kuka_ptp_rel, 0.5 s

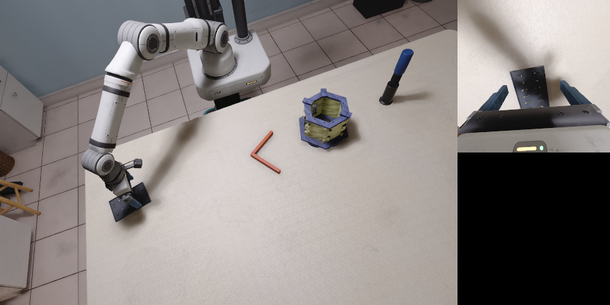R joints 41 50 72 0 58 -142, 560 -435 73, 0 0 -100, 98 19 0, 110. Torso joints 419. Base. Camera 1062 -42 937, -53 -2 -85, 23 96 -17

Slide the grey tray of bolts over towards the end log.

PTP_REL {A1 2.84, A2 5.90, A3 -9.63, A4 -0.06, A5 3.72, A6 -6.37}
